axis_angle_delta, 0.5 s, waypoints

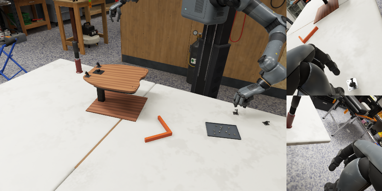R 470 -504 1054, 0 -1 -100, 96 -27 0, 12, tips 17 26 123, 25 67 125, 6 44 75, -13 40 67. L 194 546 823, 0 -1 -100, -91 40 0, 13, tips 17 -26 123, 25 -67 125, 6 -44 75, -13 -40 66. Base. Camera 1032 1060 1406, -40 -74 -54, -89 46 2

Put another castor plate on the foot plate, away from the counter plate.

right position: 0.0 0.0 0.0; gripper: 1.3; thumb: 0.0 0.0 0.0; index: 0.0 0.0 0.0; middle: 0.0 0.0 0.0; ring: 0.0 0.0 0.0
left position: -0.5 -1.5 -3.1; rotation: 0.01 -0.01 1.00 2.5; gripper: 1.3; thumb: 0.0 0.0 0.0; index: 0.0 0.0 0.0; middle: 0.0 0.0 0.0; ring: 0.0 0.0 0.0
base: 0.0 0.0 0.0
